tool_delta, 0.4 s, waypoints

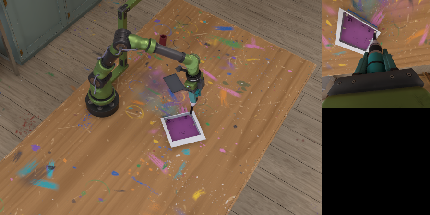R 250 1464 1128, 19 98 -12, 53 0 85, 39. Camera 1657, 5 81 59, 100 -6 0

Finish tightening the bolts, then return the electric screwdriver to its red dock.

R499501503499501500490
